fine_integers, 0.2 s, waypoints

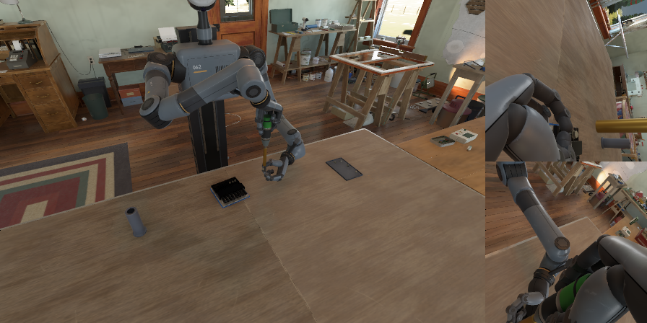R 507 81 296, 0 0 -100, -38 93 0, 26, tips 17 17 124, 25 59 125, 6 60 124, -14 43 56. L 504 71 91, -15 -98 12, -84 20 51, 0, tips 17 -39 107, 24 -51 109, 6 -44 68, -13 -41 61. Base. Camera 1181 -288 722, -74 30 -60, 38 92 -2
50719,8101,29631,-6026,30820,-17,2608,1714,1699,12381,2454,5874,12508,560,6041,12409,-1354,4265,5631,50364,7120,9057,12298,-8344,7167,0,1669,-3854,10710,2424,-5066,10894,560,-4399,6808,-1329,-4089,6094,0,0,0

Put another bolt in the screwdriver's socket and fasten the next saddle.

50688,8105,29751,-6024,30811,-27,1110,1963,4681,11586,2356,4596,12021,560,4499,11689,-1343,4267,5625,50582,7032,9440,12298,-8349,7172,10,1781,-4077,10655,2429,-4699,10660,560,-4403,6758,-1339,-4087,6103,12,-6,3
